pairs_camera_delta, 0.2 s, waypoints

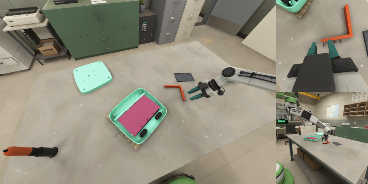R 356 23 631, -56 45 70, 3 -83 55, 40. Base. Head -20 56. Camera 1367, 0 -56 -83

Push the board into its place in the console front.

position x=+1 y=-2 z=-3 rotation rx=+0.0 ry=-0.1 rz=+0.0 | base forward=+0 left=+0 turn_left=+0.0
